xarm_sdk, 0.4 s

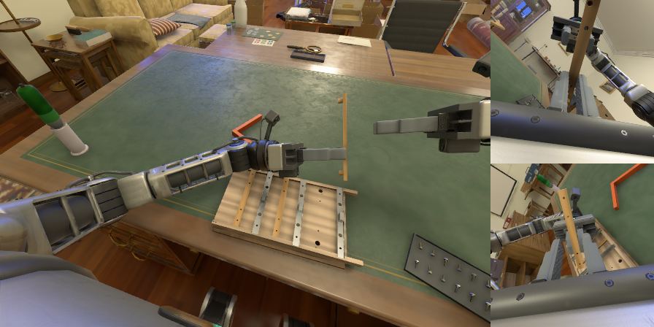R 439 -122 232, 0 94 -34, 77 -22 -60, 29. L 411 -69 179, 0 -94 34, -76 21 61, 12. Base. Head 17 50. Camera 114 23 457, 61 19 -77, 29 -96 0
right.set_servo_cartesian([439.1, -122.2, 231.7, -120.0, -46.4, 22.8])
right.set_gripper_position(221)
left.set_servo_cartesian([411.4, -68.5, 178.9, 61.0, -45.9, 22.0])
left.set_gripper_position(91)
base.move(0.0, 0.0, 0.0)
head.move(17.1, 50.0)

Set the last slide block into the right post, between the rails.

right.set_servo_cartesian([438.7, -107.6, 227.1, -119.2, -46.0, 22.2])
left.set_gripper_position(0)
base.move(-0.1, 0.0, 0.0)
head.move(17.0, 50.0)
